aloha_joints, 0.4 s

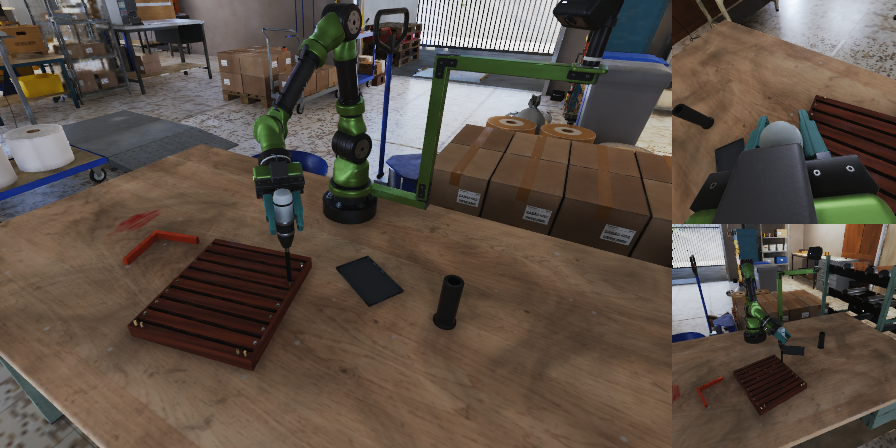R joints 19 4 12 129 69 47 -129, 419 86 207, 58 58 -58, 71 -71 0, 41. Camera 871 459 586, -72 -42 -54, -51 86 1
[0.338, 0.072, 0.207, 2.245, 1.202, 0.819, -2.244, 0.44]

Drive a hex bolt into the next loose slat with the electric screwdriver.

[0.336, 0.076, 0.209, 2.245, 1.205, 0.815, -2.245, 0.34]
